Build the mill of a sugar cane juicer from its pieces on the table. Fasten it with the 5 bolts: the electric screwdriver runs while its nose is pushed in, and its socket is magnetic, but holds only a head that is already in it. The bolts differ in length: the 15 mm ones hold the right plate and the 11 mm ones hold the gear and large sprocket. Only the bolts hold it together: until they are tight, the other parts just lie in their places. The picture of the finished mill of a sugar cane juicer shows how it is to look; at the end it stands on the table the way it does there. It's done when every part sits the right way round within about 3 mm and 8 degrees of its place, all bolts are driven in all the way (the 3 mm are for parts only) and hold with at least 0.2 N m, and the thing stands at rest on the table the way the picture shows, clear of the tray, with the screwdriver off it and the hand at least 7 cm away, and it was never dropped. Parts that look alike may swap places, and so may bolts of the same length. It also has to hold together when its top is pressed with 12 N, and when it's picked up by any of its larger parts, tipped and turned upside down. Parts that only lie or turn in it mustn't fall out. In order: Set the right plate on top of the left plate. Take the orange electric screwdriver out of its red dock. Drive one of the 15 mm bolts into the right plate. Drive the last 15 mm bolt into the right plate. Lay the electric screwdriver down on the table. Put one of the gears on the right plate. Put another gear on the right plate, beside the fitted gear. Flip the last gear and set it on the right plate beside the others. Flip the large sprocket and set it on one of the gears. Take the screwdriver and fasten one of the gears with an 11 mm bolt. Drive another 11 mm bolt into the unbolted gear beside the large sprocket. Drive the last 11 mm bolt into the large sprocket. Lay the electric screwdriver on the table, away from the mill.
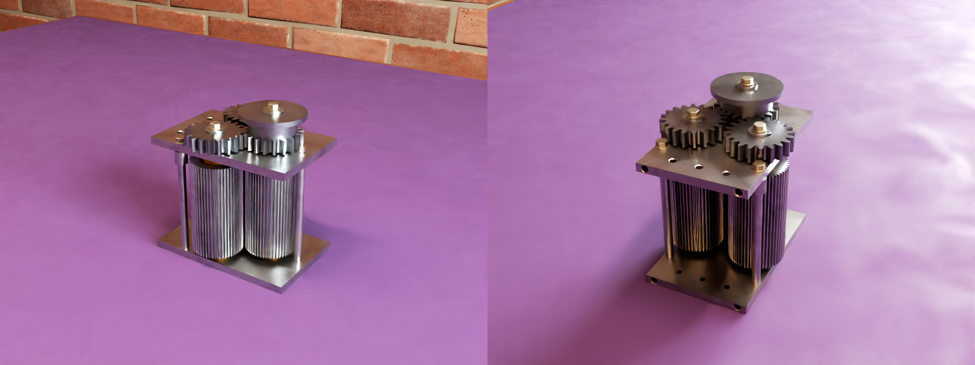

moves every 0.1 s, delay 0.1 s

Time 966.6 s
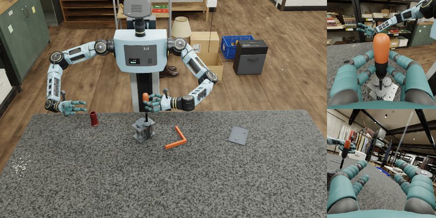C540 R385731519583470454445464425059t519462631i519537631m481537631r481463630e335711614 L472729530404516525524494597024t519520631i519480630m481481630r481518630e561729585

Li499537478m499533482r499468483
Li499537478m499533482r499468483
Li499537478m499533482r499468483
Li499537478m499533482r499468483
Li499537478m499533482r499468483
Li499537478m499533482r499468483
Li499537478m499533482r499468483
Li499537478m499533482r499468483
Li499537478m499533482r499468483
Li499537478m499533482r499468483
Li499537478m499533482r499468483
Li499537478m499533482r499468483
Li499537478m499533482r499468483
Li499537478m499533482r499468483
Li499537478m499533482r499468483
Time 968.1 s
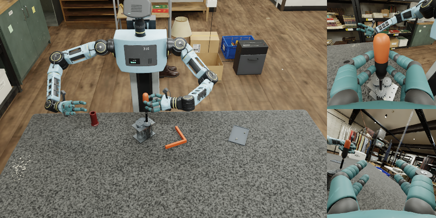C540 R385731519583470454445464425059t519462631i519537631m481537631r481463630e335711614 L472729530404516525524494597024t519520631i519480630m481481630r481518630e561729585

Li499537478m499533482r499468483
Li499537478m499533482r499468483
Li499537478m499533482r499468483
Li499537478m499533482r499468483
Li499537478m499533482r499468483
Li499537478m499533482r499468483
Li499537478m499533482r499468483
Li499537478m499533482r499468483
Li499537478m499533482r499468483
Li499537478m499533482r499468483
L501500501i499537478m499533482r499468483
Li499537478m499533482r499468483
L501501502i499537478m499533482r499468483
Li499537478m499533482r499468483
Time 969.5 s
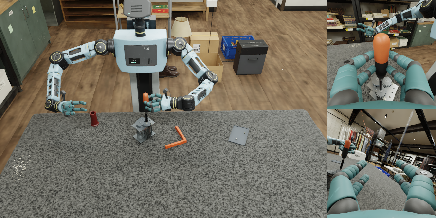C540 R385731519583470454445464425059t519462631i519537631m481537631r481463630e335711614 L473730530404516525524494597024t519520631i519480630m481481630r481518630e561729585

L500501502i499537478m499533482r499468483
L500501501i499537478m499533482r499468483
L501502501i499537478m499533482r499468483
Li499537478m499533482r499468483
